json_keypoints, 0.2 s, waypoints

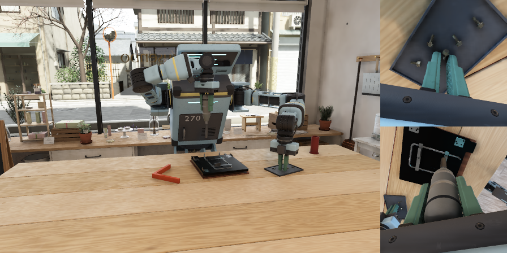R 457 -42 1043, 0 0 -100, -82 -58 0, 37. L 574 285 775, 0 0 -100, 74 68 0, 10. Base. Camera 1572 -287 1201, -97 15 -21, 15 99 -1
{"right": {"points": [456.7, -41.8, 1162.6, 479.8, -25.4, 1042.6, 433.5, -58.0, 1042.6]}, "left": {"points": [573.8, 284.7, 895.3, 585.2, 295.0, 775.3, 562.9, 274.5, 775.3]}, "base": [0.0, 0.0, 0.000]}

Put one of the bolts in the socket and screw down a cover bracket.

{"right": {"points": [456.4, -41.5, 1163.9, 475.4, -28.0, 1043.9, 437.2, -54.8, 1043.9]}, "left": {"points": [573.7, 284.7, 896.2, 581.6, 291.6, 776.2, 566.6, 277.9, 776.2]}, "base": [0.0, 0.1, 0.000]}
